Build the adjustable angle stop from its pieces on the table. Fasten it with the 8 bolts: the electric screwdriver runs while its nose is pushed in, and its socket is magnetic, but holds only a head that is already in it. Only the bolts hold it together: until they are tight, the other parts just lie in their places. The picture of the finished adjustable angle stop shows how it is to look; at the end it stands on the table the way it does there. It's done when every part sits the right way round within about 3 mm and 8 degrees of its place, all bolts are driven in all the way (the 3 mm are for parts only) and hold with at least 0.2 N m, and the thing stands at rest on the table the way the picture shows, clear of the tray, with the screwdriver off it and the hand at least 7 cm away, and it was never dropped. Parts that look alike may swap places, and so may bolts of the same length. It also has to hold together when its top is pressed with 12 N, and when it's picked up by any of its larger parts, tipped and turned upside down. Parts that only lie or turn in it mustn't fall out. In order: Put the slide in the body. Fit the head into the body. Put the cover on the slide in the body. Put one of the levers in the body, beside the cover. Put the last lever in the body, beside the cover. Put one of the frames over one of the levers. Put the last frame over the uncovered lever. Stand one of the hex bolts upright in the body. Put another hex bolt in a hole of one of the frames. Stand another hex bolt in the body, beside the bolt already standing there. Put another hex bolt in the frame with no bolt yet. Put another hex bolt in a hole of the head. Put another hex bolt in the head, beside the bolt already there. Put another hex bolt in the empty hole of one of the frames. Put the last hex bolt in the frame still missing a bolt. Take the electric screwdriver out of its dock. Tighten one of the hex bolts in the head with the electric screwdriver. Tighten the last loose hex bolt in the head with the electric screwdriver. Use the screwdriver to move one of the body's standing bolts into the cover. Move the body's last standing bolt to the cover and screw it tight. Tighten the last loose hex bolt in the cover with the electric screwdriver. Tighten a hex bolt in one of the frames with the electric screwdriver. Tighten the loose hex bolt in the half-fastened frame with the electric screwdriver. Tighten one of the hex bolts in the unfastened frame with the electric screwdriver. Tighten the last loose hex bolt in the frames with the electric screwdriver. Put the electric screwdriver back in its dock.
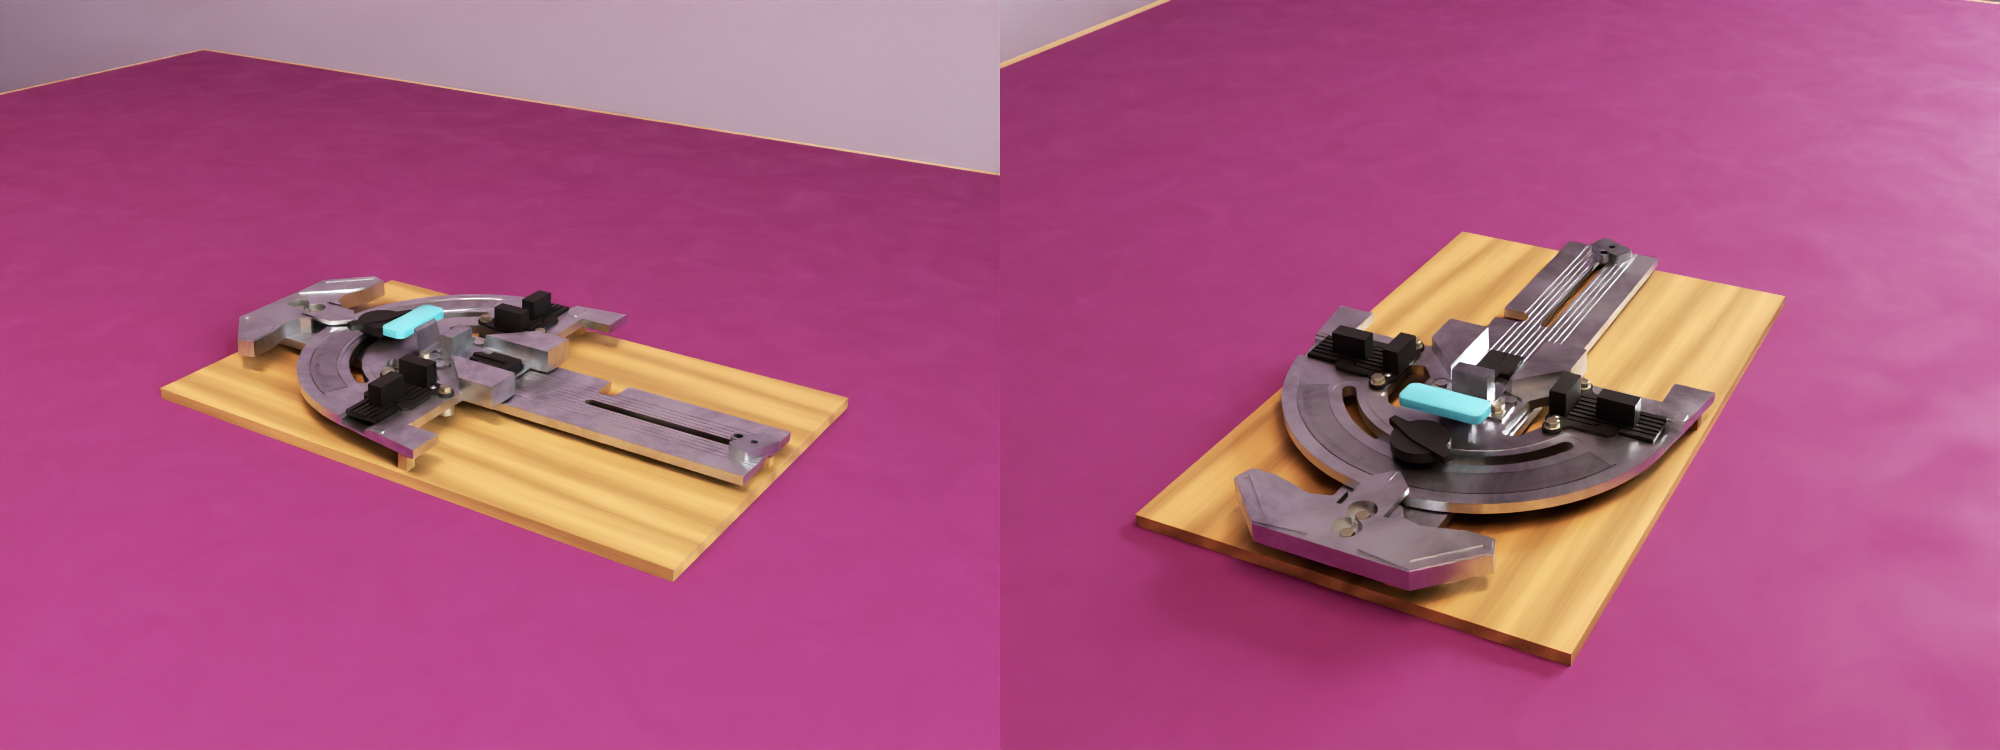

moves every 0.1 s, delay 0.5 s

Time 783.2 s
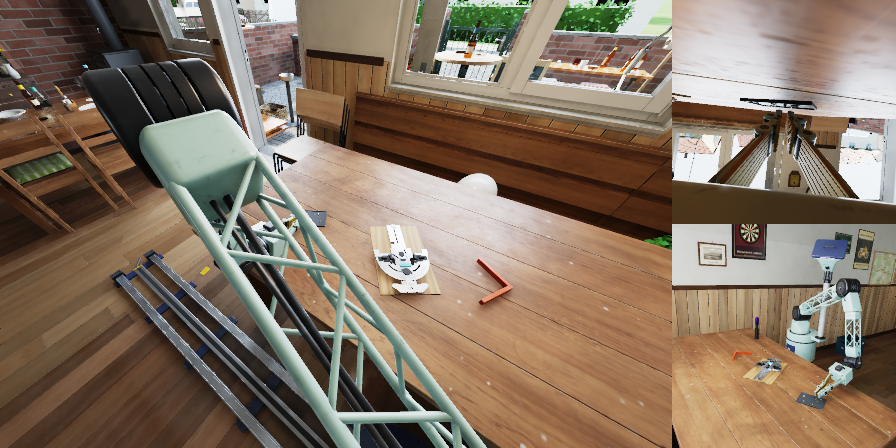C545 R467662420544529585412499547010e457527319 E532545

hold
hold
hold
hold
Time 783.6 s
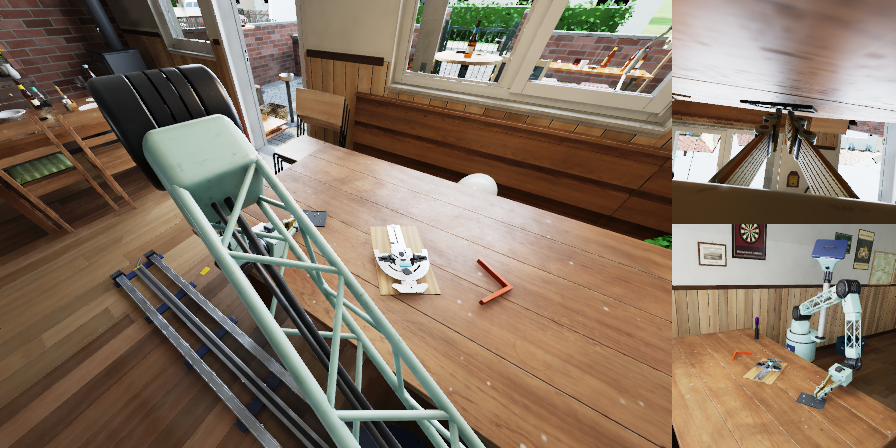C545 R467663420544528585411499546010e457527319 E532545

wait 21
R501500500
hold
hold
hold
hold
hold
hold
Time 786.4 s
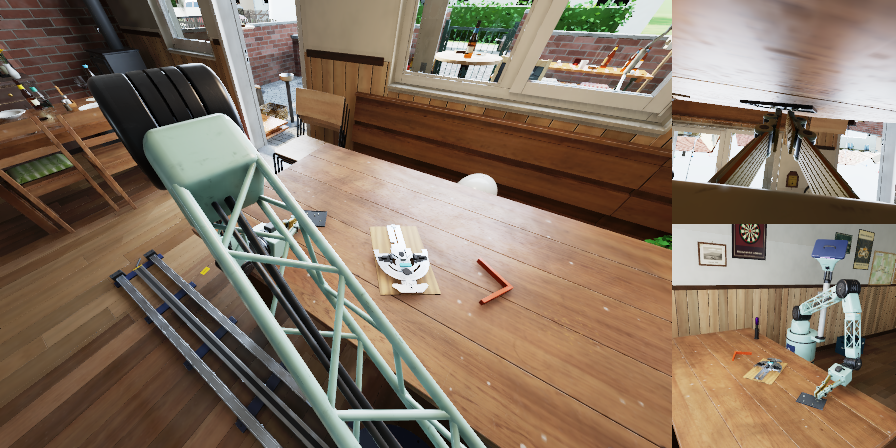C545 R467662420544529585411499546010e457527319 E532545

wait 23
R500501500
R500503500
R500504500
R500505500
R500504500
R500503500
hold
R500501500
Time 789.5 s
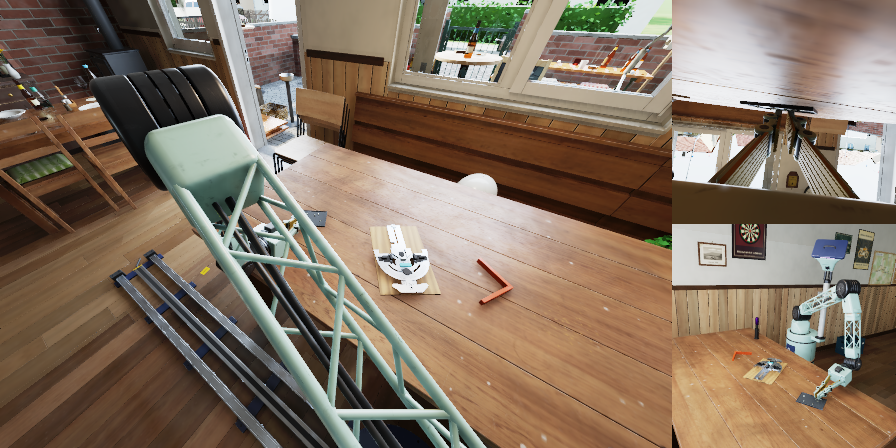C545 R467663420544529585411499546010e457528319 E532545

hold
hold
hold
hold
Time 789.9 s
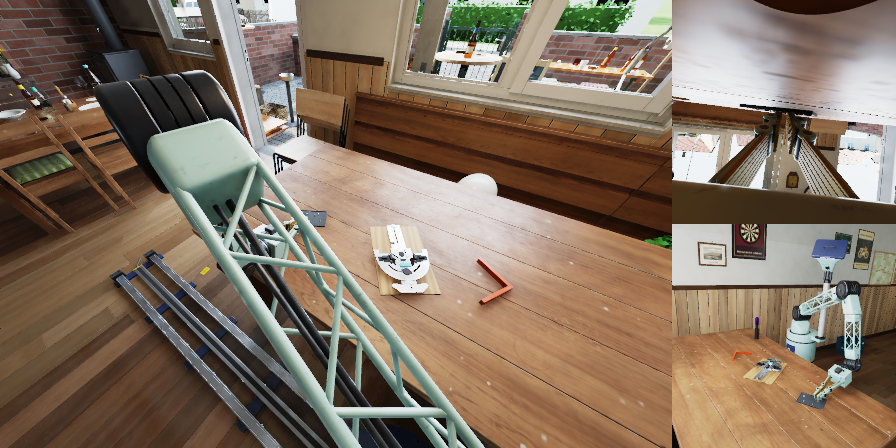C545 R467665420544528585411499546010e456529320 E532545

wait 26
R500500501500500500490
hold
hold
hold
hold
hold
hold
hold
hold
